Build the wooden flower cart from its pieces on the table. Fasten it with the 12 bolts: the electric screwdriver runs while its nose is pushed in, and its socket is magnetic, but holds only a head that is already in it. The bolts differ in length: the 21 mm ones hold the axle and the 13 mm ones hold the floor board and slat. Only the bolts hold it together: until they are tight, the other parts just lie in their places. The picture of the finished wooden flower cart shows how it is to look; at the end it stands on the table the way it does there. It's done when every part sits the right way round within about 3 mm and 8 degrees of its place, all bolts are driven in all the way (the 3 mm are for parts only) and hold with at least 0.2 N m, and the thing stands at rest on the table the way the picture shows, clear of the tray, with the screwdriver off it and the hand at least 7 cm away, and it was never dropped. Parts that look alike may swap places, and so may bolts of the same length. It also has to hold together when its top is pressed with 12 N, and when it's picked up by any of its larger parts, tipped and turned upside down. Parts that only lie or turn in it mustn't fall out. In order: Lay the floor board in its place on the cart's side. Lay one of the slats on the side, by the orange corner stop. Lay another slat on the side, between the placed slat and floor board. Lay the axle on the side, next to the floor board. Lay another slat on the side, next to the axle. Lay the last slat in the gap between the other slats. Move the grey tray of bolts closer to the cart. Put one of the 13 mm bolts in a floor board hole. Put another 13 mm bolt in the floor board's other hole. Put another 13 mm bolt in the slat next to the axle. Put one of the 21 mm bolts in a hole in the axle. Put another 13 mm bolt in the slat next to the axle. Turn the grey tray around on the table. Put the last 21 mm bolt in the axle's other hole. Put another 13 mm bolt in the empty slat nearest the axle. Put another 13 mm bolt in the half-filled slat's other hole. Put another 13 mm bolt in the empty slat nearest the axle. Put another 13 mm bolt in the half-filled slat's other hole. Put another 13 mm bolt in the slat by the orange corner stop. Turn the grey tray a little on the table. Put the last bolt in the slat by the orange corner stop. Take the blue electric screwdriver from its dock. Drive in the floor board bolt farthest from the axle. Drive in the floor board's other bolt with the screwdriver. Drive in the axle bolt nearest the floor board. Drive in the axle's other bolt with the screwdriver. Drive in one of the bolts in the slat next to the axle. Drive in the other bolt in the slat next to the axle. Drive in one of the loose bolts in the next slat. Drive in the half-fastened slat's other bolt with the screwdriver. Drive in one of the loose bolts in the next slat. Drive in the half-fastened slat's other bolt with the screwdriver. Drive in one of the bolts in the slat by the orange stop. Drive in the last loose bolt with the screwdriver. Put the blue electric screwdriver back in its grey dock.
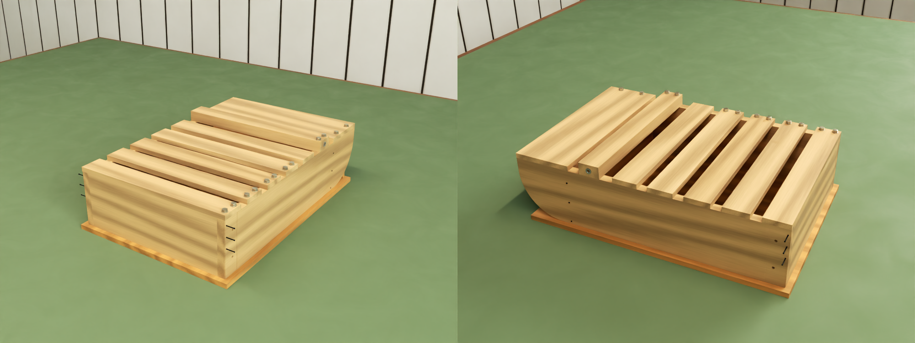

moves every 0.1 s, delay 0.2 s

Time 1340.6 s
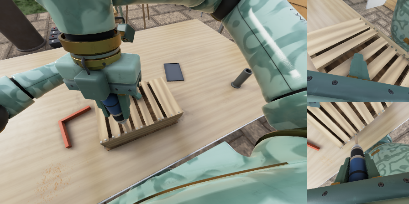C557 R481556279498598480600500491032e542516328 L487591316574557465457500410000e412549272 E476557

hold
hold
hold
hold
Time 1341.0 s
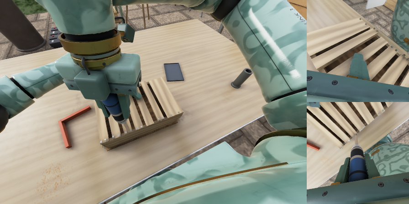C557 R481556279498598480600500491032e542516328 L487591316574557465457500410000e412549272 E476557

hold
hold
hold
hold
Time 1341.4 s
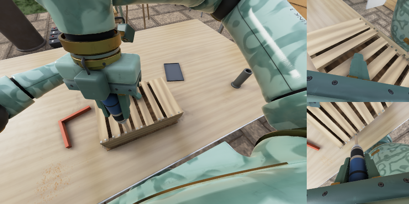C557 R481556279498598480600500491032e542516328 L487591316574557465457500410000e412549272 E476557

hold
hold
hold
hold
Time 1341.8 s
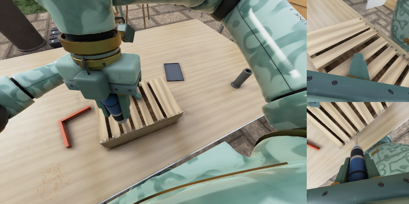C557 R481556279498598480600500491032e542516328 L487591316574557465457500410000e412549272 E476557

hold
hold
hold
hold
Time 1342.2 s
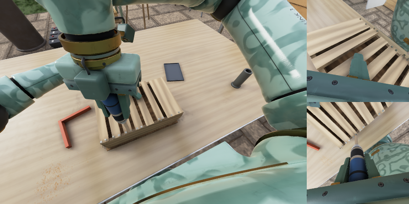C557 R481556279498598480600500491032e542516328 L487591316574557465457500410000e412549272 E476557

hold
hold
hold
hold
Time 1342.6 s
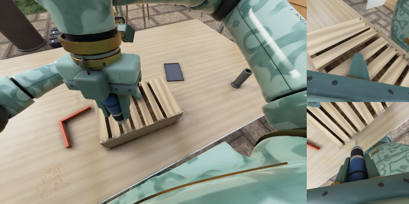C557 R481556279498598480600500491032e542516328 L487591316574557465457500410000e412549272 E476557

hold
hold
hold
hold
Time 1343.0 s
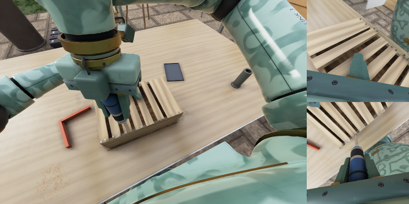C557 R481556279498598480600500491032e542516328 L487591316574557465457500410000e412549272 E476557

hold
hold
hold
hold
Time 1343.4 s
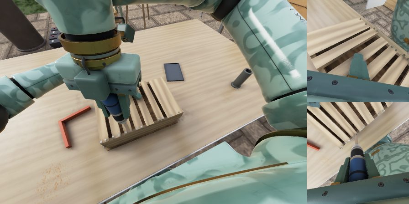C557 R481556279498598480600500491032e542516328 L487591316574557465457500410000e412549272 E476557

hold
hold
hold
hold
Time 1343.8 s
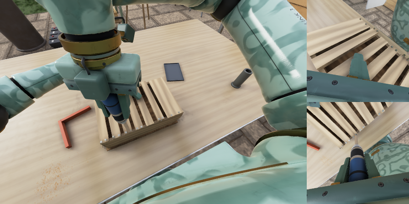C557 R481556279498598480600500491032e542516328 L487591316574557465457500410000e412549272 E476557

hold
hold
hold
hold
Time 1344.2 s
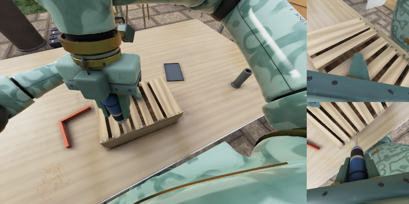C557 R481556279498598480600500491032e542516328 L487591316574557465457500410000e412549272 E476557

hold
hold
hold
hold
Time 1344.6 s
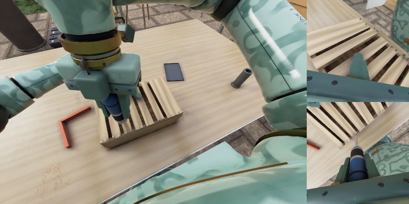C557 R481556279498598480600500491032e542516329 L487591316574557465457500410000e412549272 E476557

hold
hold
hold
hold
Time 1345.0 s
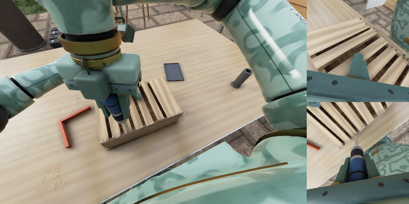C557 R481556279498598480600500491032e542516328 L487591316574557465457500410000e412549272 E476557

hold
hold
hold
hold
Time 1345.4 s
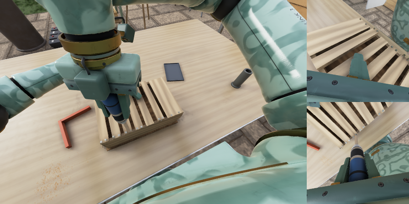C557 R481556279498598480600500491032e542516329 L487591316574557465457500410000e412549272 E476557

hold
hold
hold
hold
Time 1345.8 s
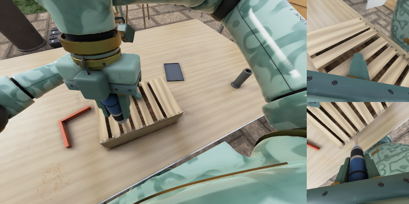C557 R481556279498598480600500491032e542516329 L487591316574557465457500410000e412549272 E476557

hold
hold
hold
hold
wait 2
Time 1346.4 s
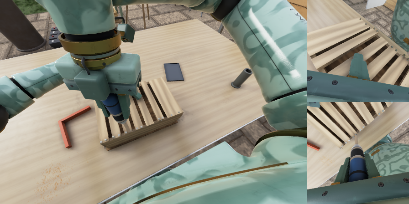C557 R481556279498598480600500491032e542516329 L487591316574557465457500410000e412549272 E476557

hold
hold
hold
hold
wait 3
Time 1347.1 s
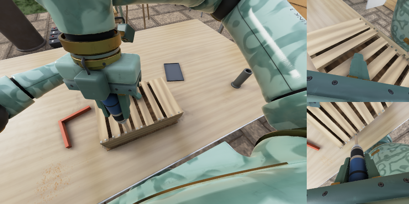C557 R481556279498598480600500491032e542516328 L487591316574557465457500410000e412549272 E476557

hold
hold
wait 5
R501500501
R501501502
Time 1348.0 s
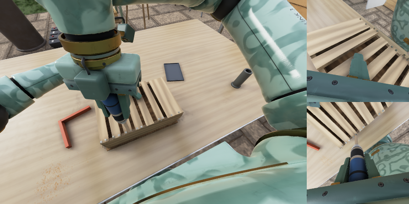C557 R481556279498598480600500491032e542516329 L487591316574557465457500410000e412549272 E476557

R501502503
R501502503
R501502502
R501502501
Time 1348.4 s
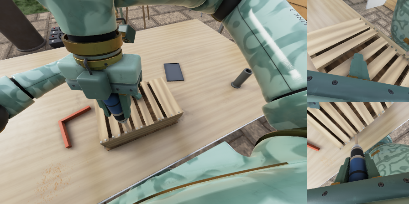C557 R481557280498598480600500491032e542517329 L487591316574557465457500410000e412549272 E476557

R500502500
R500501500
R500501500
hold
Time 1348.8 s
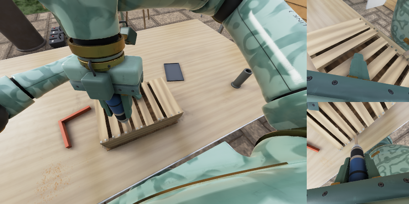C557 R481558280498598480600500491032e543517329 L487591316574557465457500410000e412549272 E476557

hold
hold
R500501501
hold
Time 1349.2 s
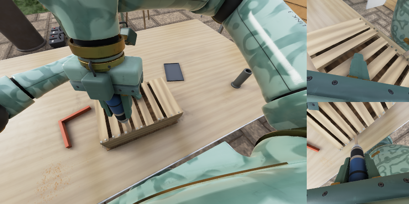C557 R481559280498598480600500491032e543518329 L487591316574557465457500410000e412549272 E476557

hold
hold
hold
hold
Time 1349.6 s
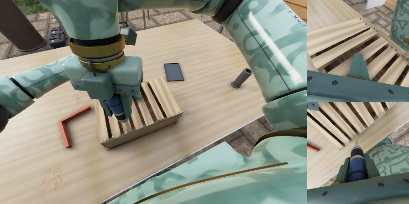C557 R481559281498598479600500491032e543518329 L487591316574557465457500410000e412549272 E476557

hold
hold
hold
hold
hold
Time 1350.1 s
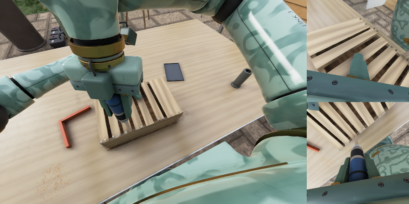C557 R481559281498598479600500491032e543518329 L487591316574557465457500410000e412549272 E476557

hold
hold
hold
hold
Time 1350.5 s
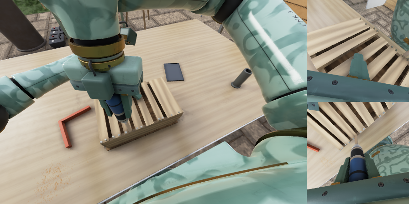C557 R481559281498598479600500491032e543518329 L487591316574557465457500410000e412549272 E476557

hold
hold
hold
hold
hold
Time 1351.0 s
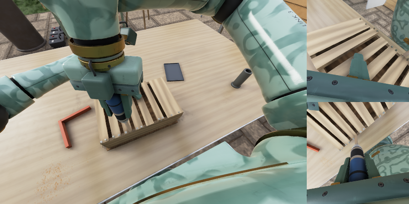C557 R481559281498598479600500491032e543518329 L487591316574557465457500410000e412549272 E476557

hold
hold
R500502500
R500503500
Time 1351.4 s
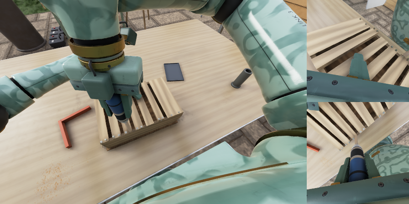C557 R481559281498598479600500491032e543518329 L487591316574557465457500410000e412549272 E476557

R500503500
R500503500
R500504500
hold
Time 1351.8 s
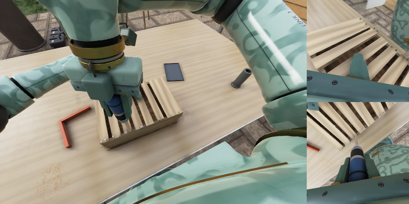C557 R481559281498598480600500491032e543518329 L487591316574557465457500410000e412549272 E476557

hold
R500503501
hold
R500504501
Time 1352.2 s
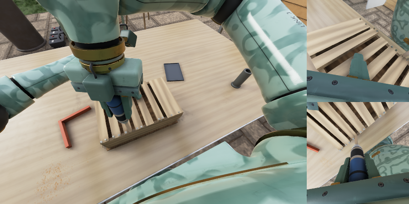C557 R481560281498598479600500491032e543518329 L487591316574557465457500410000e412549272 E476557

hold
hold
R500503500
R500504500
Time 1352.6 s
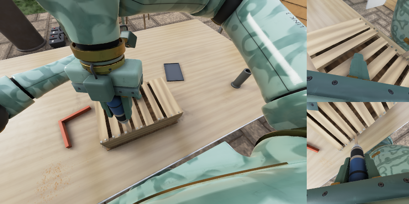C557 R481560281498598479600500491032e543519329 L487591316574557465457500410000e412549272 E476557

hold
hold
R501504501
hold
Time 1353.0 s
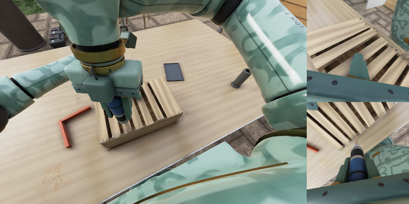C557 R481560281498598480600500491032e543519329 L487591316574557465457500410000e412549272 E476557

hold
R500504500
hold
hold
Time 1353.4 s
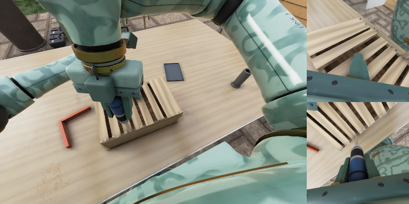C557 R481560281498598479600501491032e543519330 L487591316574557465457500410000e412549272 E476557

R500504501
hold
hold
R500504500
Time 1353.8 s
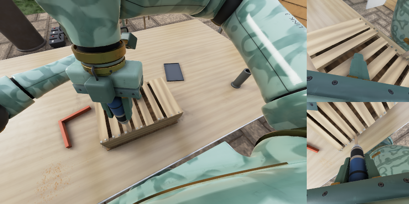C557 R481561281498598479600500491032e543519330 L487591316574557465457500410000e412549272 E476557

hold
hold
R501504501
hold
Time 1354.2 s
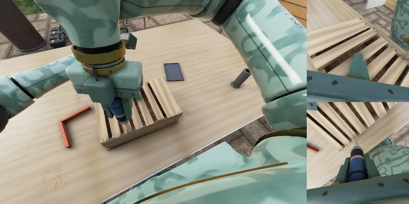C557 R481561281498598480600500491032e543519330 L487591316574557465457500410000e412549272 E476557

R500504500
R500505500
hold
R500504501
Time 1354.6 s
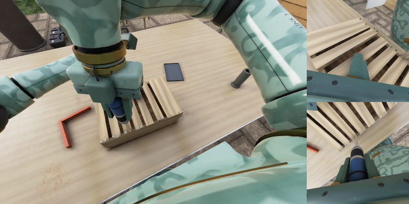C557 R481561281498598480600500491032e543519330 L487591316574557465457500410000e412549272 E476557

hold
hold
hold
R501504500
